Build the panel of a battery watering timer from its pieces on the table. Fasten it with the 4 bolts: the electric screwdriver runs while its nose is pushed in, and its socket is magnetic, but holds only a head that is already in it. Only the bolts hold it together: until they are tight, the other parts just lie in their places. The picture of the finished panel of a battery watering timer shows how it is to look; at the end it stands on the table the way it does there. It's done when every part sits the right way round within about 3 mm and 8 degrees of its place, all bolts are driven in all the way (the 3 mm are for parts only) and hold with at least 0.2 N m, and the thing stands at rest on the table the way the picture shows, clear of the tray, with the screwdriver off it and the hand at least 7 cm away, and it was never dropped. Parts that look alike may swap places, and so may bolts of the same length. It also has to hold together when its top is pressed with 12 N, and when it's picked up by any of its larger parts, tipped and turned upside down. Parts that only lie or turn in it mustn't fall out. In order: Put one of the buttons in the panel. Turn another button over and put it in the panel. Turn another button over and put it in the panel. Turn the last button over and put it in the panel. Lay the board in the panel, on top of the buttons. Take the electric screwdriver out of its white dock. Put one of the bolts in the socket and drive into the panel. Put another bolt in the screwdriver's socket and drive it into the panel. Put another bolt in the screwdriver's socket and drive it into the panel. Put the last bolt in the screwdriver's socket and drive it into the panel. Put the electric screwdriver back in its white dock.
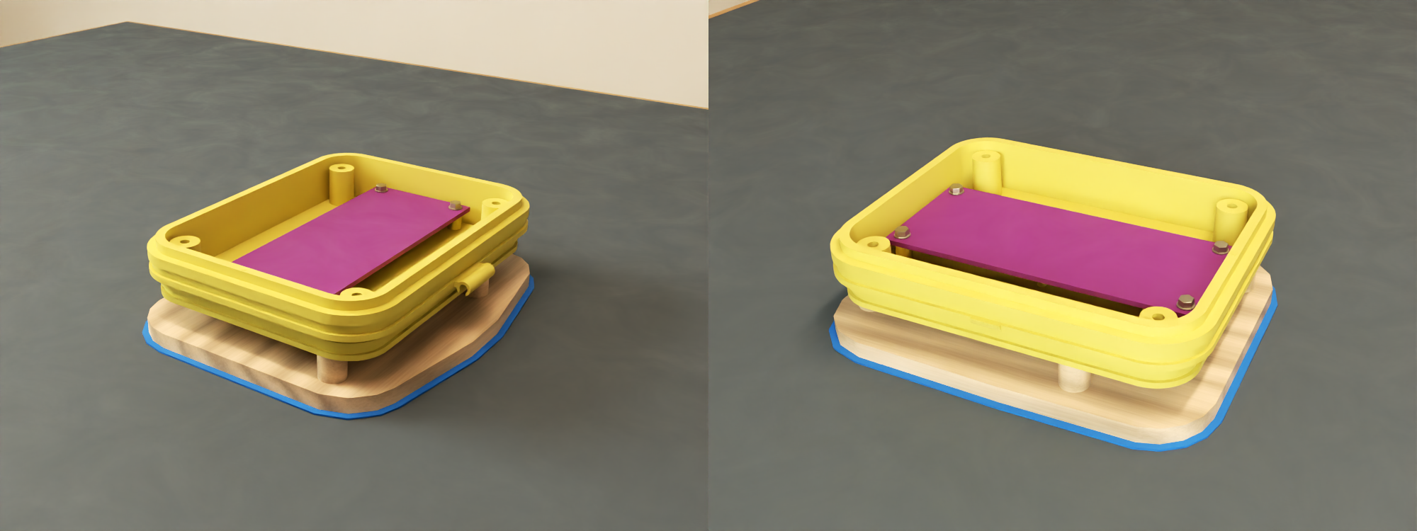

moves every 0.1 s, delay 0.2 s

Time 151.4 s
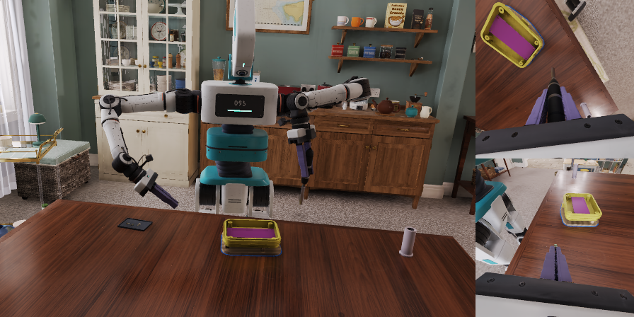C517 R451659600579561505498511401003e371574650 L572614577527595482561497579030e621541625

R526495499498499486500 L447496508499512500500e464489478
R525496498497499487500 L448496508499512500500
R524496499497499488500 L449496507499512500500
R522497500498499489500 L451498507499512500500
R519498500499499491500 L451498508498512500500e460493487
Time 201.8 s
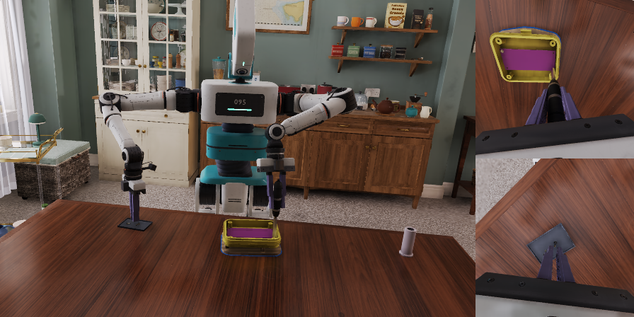C517 R407676596500600502557502418009e372570647 L545640557511592462597498523030e604551607

L500506499
hold
hold
L501505500
hold
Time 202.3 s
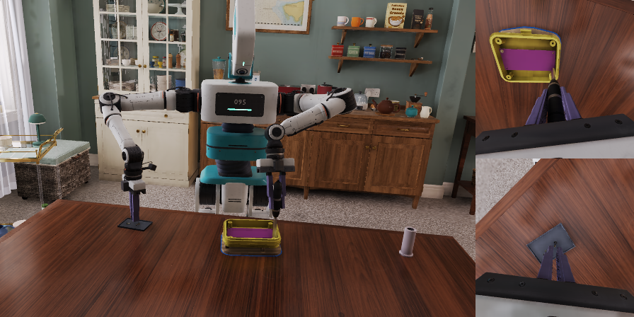C517 R407676596500600502557502418009e372570647 L545640557512592462597497523030e604551607

hold
hold
hold
hold
hold
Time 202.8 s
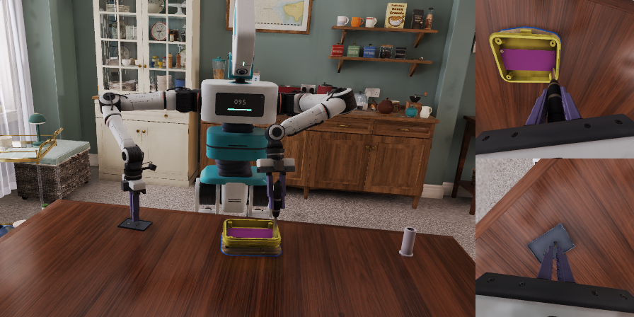C517 R407676596500600502557502418009e372570647 L545640557511592462597498523029e604551607

hold
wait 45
R500501500
R500506501500501500500
R499511501500502500500
R500511500
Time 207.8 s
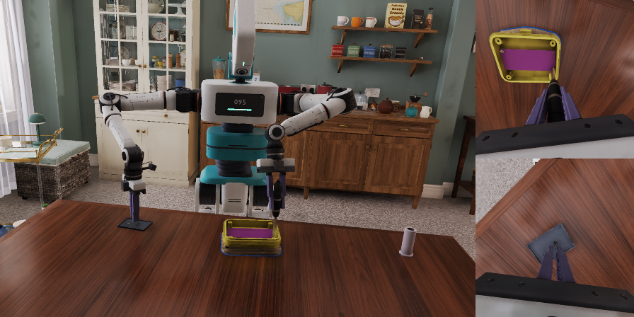C517 R407676596500600502557502418009e372570647 L545640557511592462597497523029e604551607

R500509500
R500508499
R500508499
R500505499
hold
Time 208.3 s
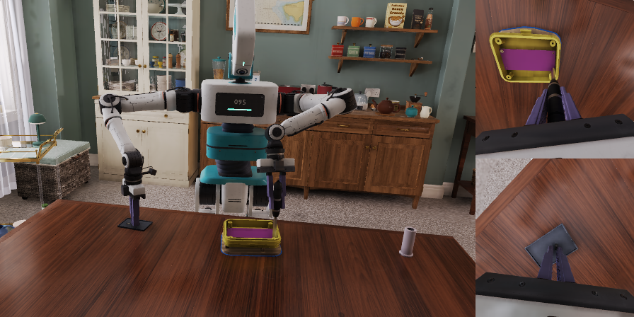C517 R407681597500600502555502417009e373572645 L545640557511592462597497523029e604551607

R500501499500500500491
hold
hold
hold
hold
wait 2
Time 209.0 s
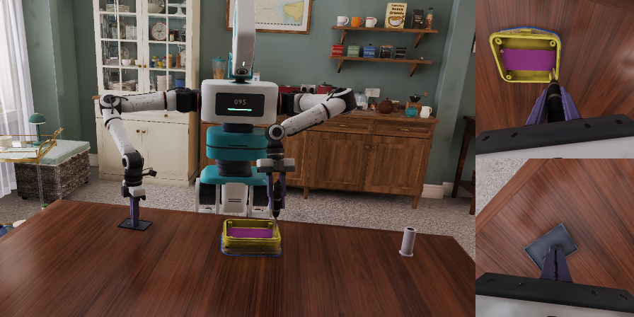C517 R407682596500600502555502417003e373572644 L545640557511592462597498523029e604551607

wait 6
R500499500 L501503500
R500491499 L500498500
R500480498 L500491500
R503471499500501498500 L500485500
R509467500501502495500 L499475501
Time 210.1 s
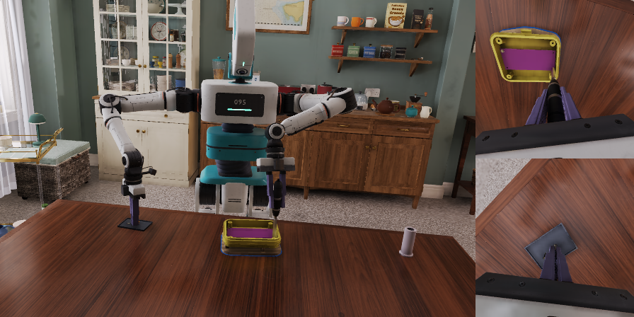C517 R407679596500600502555501417003e373572645 L545639557511592462597497523029e604550607

R523470501502505487500 L495469504
R537477501503508480500 L489466506
R544486502504510475500 L477473513e484482498
R547494503505510473500 L465482519
R548496503506510472500e501501497 L459488523
